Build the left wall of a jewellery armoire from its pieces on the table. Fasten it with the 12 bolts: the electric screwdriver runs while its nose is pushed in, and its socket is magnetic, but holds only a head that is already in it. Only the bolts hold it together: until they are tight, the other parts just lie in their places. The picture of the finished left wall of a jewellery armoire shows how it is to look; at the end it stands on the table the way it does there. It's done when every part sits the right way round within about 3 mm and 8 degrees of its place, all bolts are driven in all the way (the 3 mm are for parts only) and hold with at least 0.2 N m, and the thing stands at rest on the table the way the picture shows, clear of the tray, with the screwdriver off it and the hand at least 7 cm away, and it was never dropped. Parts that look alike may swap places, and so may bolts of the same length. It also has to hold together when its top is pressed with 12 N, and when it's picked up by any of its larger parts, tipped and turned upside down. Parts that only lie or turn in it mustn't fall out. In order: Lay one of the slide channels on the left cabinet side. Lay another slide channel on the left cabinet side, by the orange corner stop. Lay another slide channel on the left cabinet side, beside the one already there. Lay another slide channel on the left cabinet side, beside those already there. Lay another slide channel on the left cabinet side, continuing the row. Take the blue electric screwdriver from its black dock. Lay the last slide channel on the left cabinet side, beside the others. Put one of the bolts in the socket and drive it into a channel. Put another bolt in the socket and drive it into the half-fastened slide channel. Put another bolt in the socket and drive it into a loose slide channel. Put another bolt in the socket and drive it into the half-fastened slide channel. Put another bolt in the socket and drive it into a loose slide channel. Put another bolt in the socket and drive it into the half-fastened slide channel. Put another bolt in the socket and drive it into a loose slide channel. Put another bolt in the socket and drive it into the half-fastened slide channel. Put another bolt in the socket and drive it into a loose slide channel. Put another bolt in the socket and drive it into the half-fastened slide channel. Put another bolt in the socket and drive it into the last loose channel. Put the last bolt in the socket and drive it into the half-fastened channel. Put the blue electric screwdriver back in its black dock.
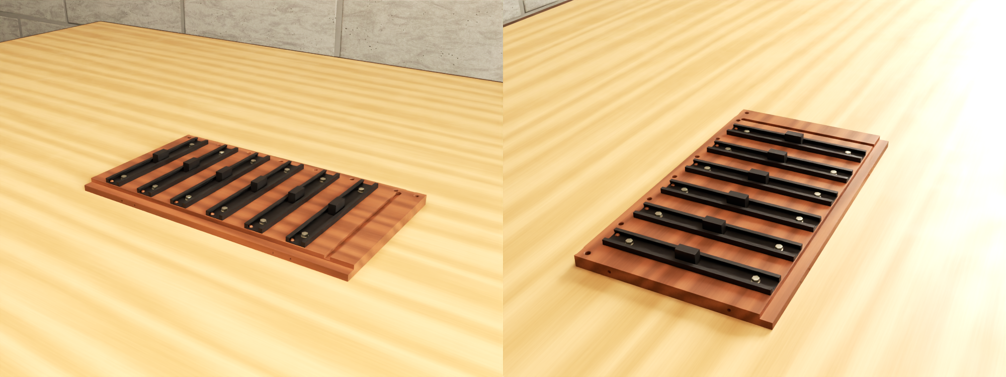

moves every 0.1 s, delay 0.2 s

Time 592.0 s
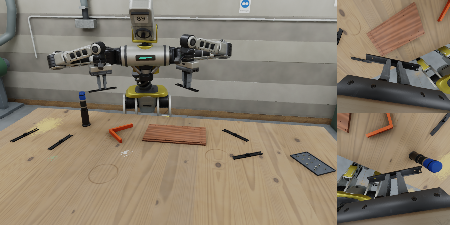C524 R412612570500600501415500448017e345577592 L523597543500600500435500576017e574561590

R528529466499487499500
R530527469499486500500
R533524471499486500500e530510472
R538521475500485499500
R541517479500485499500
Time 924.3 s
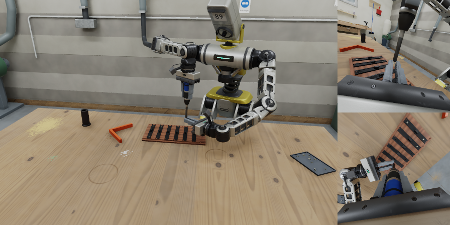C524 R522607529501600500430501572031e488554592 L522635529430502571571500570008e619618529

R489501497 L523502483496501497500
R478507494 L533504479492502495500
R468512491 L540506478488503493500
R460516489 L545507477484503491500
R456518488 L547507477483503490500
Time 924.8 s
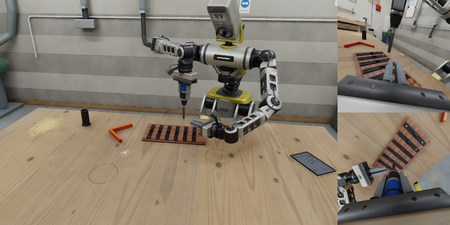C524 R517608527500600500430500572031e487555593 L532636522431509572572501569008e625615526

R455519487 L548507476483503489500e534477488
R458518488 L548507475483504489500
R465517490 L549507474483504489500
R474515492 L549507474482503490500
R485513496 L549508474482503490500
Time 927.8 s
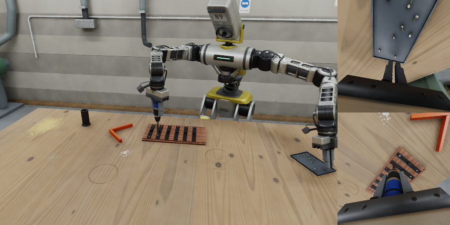C524 R487624518500600500430500572031e487567590 L661652454511594468594500533008e686583534

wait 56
L500500500500500500503
R500500500 L500500500500500500503
R500502500 L500500500500500500503
R500503500 L500500500500500500496
R500503500
R500503500
R500503500
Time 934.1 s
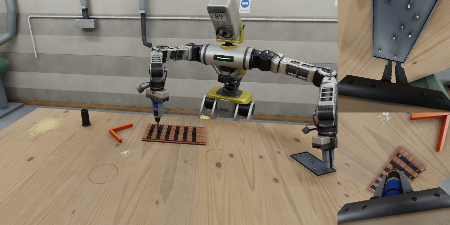C524 R487625518500600500430500572031e487567590 L661652454511594468594500533011e686583534

R500502499
hold
R502500500
hold
R500500502
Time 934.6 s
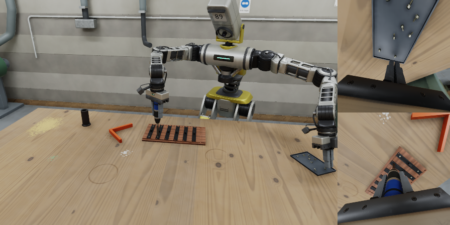C524 R487627518500600500430500572031e487568590 L661652454511594468594500533003e686583534

R498500502
R498500500
R499500498501500500500
R501499498
R502499499
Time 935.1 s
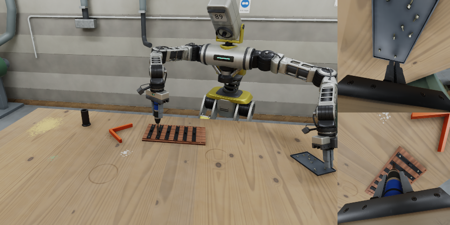C524 R487627518501600500430501572031e487568591 L661652454511594468594500533003e686583534

R502498501
R501499502
R499499502 L500501500502501500500
R497499501 L500503500504503501500
R498499499 L500505500506504502500
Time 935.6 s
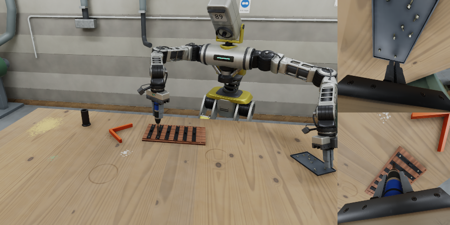C524 R487627518500600500430500572031e487568590 L661652454511594468594500533003e686583534

R499500498 L501506500506503502500
R501501499 L500506501506502502500
L499505502505502502500
R500500501 L499504503506501502500
L499503505508500502500e491500493
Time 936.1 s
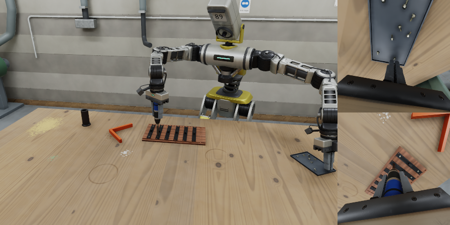C524 R487627518501600501430500572031e488569590 L661655454507597477596500528003e683585532

L498502505509500502500
R500499500 L498502505509500502500
L499502504507500502500
L499501503504500501500
L500501502502500500500
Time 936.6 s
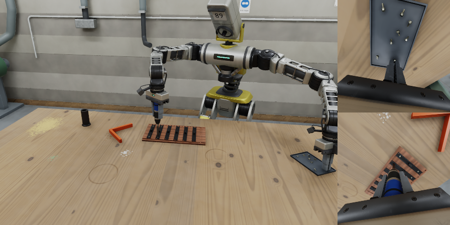C524 R487628518501600500430500572031e487568590 L661656456503600491596500527003e678586529

L500501500
hold
hold
L500501500500500500497
hold
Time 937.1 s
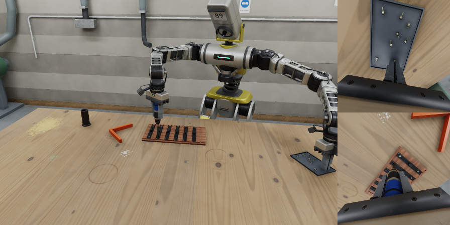C524 R487628518501600500430500572031e487568590 L660657457502600495596499527003e677586528

hold
hold
hold
hold
hold
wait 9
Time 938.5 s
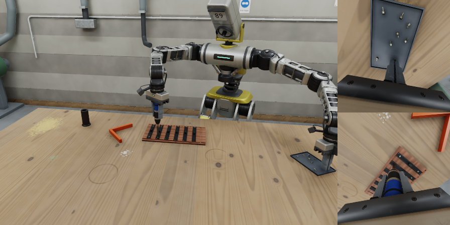C524 R487628518501600500430500572031e487568590 L660657457502600495596500527002e677586528

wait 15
L500499500
R500500500 L500495500
L495490503501499501500
R500501500 L487487507504499502500
R500502500 L476488513507498504500
R500503500 L464491519510497506500
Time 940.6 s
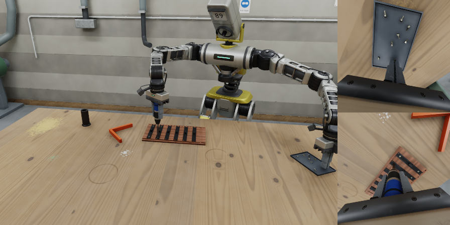C524 R487628518501600500430500572031e488568590 L659654458501600496596500528002e677585528

R500505500 L457493524512497507500
R500506500 L453495527514496507500
R500506500 L452496527514496508500
R500507500 L451496527514496508500
L452495527514496508500
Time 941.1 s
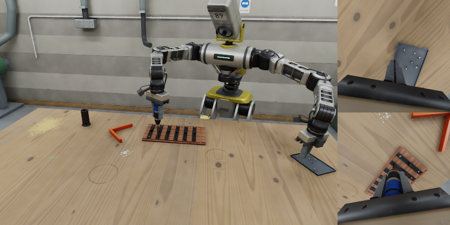C524 R487628518501600500430500572031e488568590 L638650469489598516594505534002e674586526

R499506500 L452495527514496508500
R499506500 L452495526514496508500
L452495526514496508500
L452495526514496508500
L452495526514496508500
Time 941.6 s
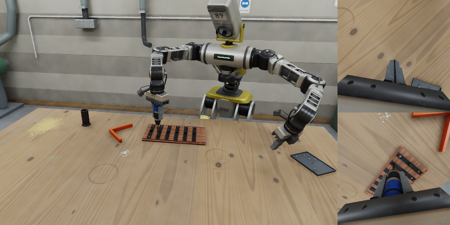C524 R487629518501600500430500572031e488569590 L612647483473589538590509543002e667590523

L452494525513496508500
L451494525513496508500
L451495526514496508500e480510497
L452495525514496508500
L452495524513496508500
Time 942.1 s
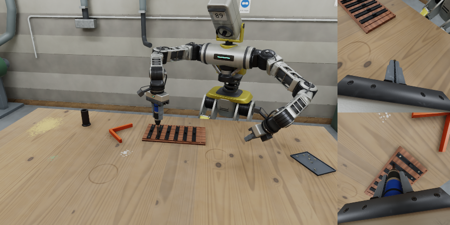C524 R487629518501600500430500572031e488569590 L587644497458572555585510551002e657596520

L452494525514496508500
L452493525514496508500
L452493525513496508500
L452494525513496507500
L452493525514496507500
